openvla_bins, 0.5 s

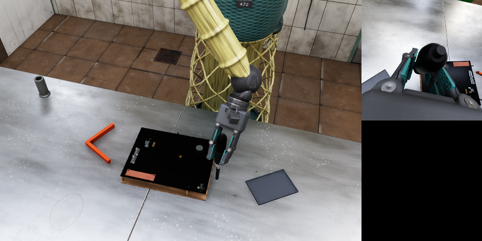R 111 101 1005, -31 93 17, -86 -35 36, 29. Base. Camera 1762, 0 -69 -73

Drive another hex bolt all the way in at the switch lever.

101 142 124 129 117 118 0 128 128 128
